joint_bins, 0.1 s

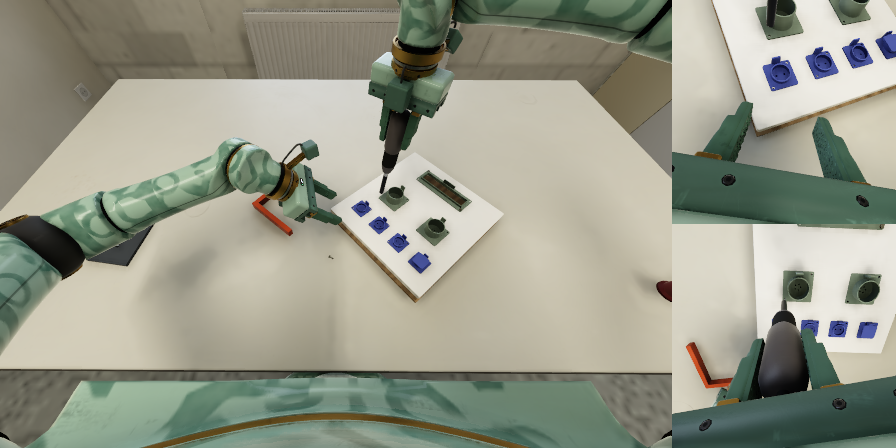R joints 116 25 -102 87 -108 103 -116, 546 -109 214, 0 0 -100, -57 -82 0, 34. L joints 65 35 -71 104 -120 60 -39, 491 8 71, 12 -69 -71, -99 -16 0, 60. Torso joints 251. Base. Head 0 58. Camera 172 1 511, 53 0 -85, 0 -100 0

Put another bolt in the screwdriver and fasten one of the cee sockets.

131 128 128 125 129 130 124 0 147 117 114 133 115 157 142 140 128 128 128 128 128 128
